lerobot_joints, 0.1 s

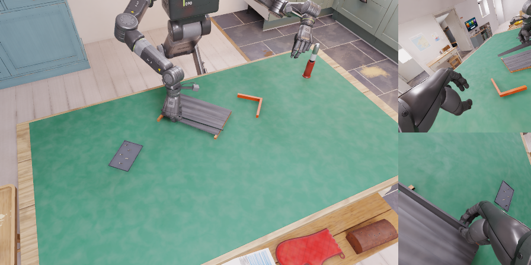R joints 87 38 -107 67 82 -65 76, 571 -283 834, -29 31 -91, 67 -61 -42, 0, tips 16 39 123, 24 54 125, 6 54 124, -10 44 56, -22 41 51. L joints 38 51 -13 90 85 -67 -17, 545 321 1001, 15 -33 -93, -83 47 -30, 28, tips 15 -26 124, 23 -68 125, 6 -68 125, -10 -40 66, -21 -39 59. Torso joints 308. Base. Camera 1478 -564 1826, -60 25 -76, 38 92 1
{"right_j1.pos": 86.6, "right_j2.pos": 38.2, "right_j3.pos": -107.0, "right_j4.pos": 67.1, "right_j5.pos": 82.1, "right_j6.pos": -65.1, "right_j7.pos": 76.5, "right_grip.pos": 0, "right_thumb_x.pos": 15.9, "right_thumb_y.pos": 38.8, "right_thumb_z.pos": 123.1, "right_index_x.pos": 23.9, "right_index_y.pos": 54.2, "right_index_z.pos": 124.7, "right_middle_x.pos": 6.2, "right_middle_y.pos": 53.9, "right_middle_z.pos": 123.7, "right_ring_x.pos": -9.8, "right_ring_y.pos": 43.6, "right_ring_z.pos": 55.6, "right_little_x.pos": -22.1, "right_little_y.pos": 41.5, "right_little_z.pos": 51.1, "left_j1.pos": 37.9, "left_j2.pos": 51.1, "left_j3.pos": -13.4, "left_j4.pos": 90.2, "left_j5.pos": 84.5, "left_j6.pos": -66.9, "left_j7.pos": -17.5, "left_grip.pos": 29, "left_thumb_x.pos": 14.8, "left_thumb_y.pos": -25.7, "left_thumb_z.pos": 123.8, "left_index_x.pos": 23.5, "left_index_y.pos": -67.9, "left_index_z.pos": 125.1, "left_middle_x.pos": 6.3, "left_middle_y.pos": -68.5, "left_middle_z.pos": 125.2, "left_ring_x.pos": -9.9, "left_ring_y.pos": -40.2, "left_ring_z.pos": 65.8, "left_little_x.pos": -21.2, "left_little_y.pos": -39.1, "left_little_z.pos": 59.4, "t1.pos": 307.7, "forward.pos": 0.0, "left.pos": 0.0, "turn_left.pos": 0.0}

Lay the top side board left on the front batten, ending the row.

{"right_j1.pos": 84.8, "right_j2.pos": 37.7, "right_j3.pos": -107.3, "right_j4.pos": 66.6, "right_j5.pos": 80.4, "right_j6.pos": -63.2, "right_j7.pos": 77.4, "right_grip.pos": 0, "right_thumb_x.pos": 16.9, "right_thumb_y.pos": 52.3, "right_thumb_z.pos": 117.8, "right_index_x.pos": 21.3, "right_index_y.pos": 44.0, "right_index_z.pos": 120.3, "right_middle_x.pos": 5.4, "right_middle_y.pos": 48.5, "right_middle_z.pos": 121.1, "right_ring_x.pos": -9.8, "right_ring_y.pos": 43.7, "right_ring_z.pos": 55.4, "right_little_x.pos": -21.9, "right_little_y.pos": 41.5, "right_little_z.pos": 51.3, "left_j1.pos": 37.9, "left_j2.pos": 51.1, "left_j3.pos": -13.4, "left_j4.pos": 90.2, "left_j5.pos": 84.6, "left_j6.pos": -66.9, "left_j7.pos": -17.5, "left_grip.pos": 29, "left_thumb_x.pos": 14.7, "left_thumb_y.pos": -26.2, "left_thumb_z.pos": 124.2, "left_index_x.pos": 23.5, "left_index_y.pos": -68.0, "left_index_z.pos": 125.0, "left_middle_x.pos": 6.2, "left_middle_y.pos": -67.8, "left_middle_z.pos": 125.1, "left_ring_x.pos": -9.9, "left_ring_y.pos": -40.2, "left_ring_z.pos": 65.8, "left_little_x.pos": -20.7, "left_little_y.pos": -39.2, "left_little_z.pos": 59.1, "t1.pos": 307.9, "forward.pos": 0.0, "left.pos": 0.0, "turn_left.pos": 0.0}
